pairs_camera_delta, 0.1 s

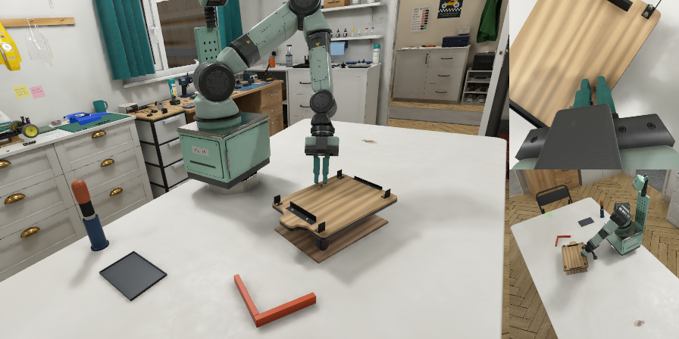R 191 29 892, -7 99 -12, -97 -3 25, 13. Camera 517, -8 -91 -41

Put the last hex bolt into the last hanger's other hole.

position x=+1 y=-2 z=+1 rotation rx=-9.3 ry=-0.6 rz=+2.0
